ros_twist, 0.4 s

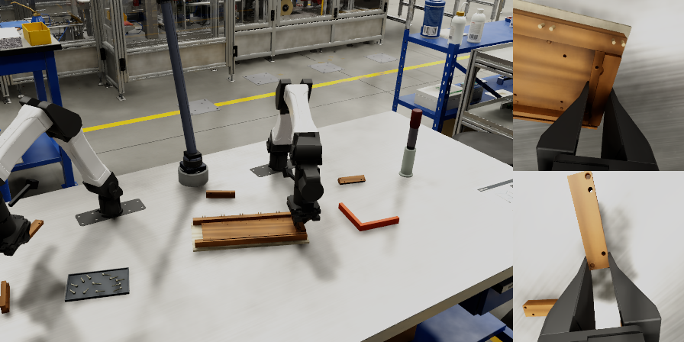R 162 -557 62, -27 16 -95, 63 77 -5, 21. L 411 137 29, 4 -1 -100, 38 93 1, 21. Camera 1417 -640 873, -75 47 -48, 52 85 2

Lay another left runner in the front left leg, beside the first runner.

right_twist: {linear: {x: 0.154, y: 0.023, z: 0.035}, angular: {x: -0.26, y: -0.42, z: 0.38}}
right_gripper: {position: 0.011}
left_twist: {linear: {x: 0.001, y: -0.001, z: 0.001}, angular: {x: 0.01, y: 0.02, z: 0.00}}
left_gripper: {position: 0.036}
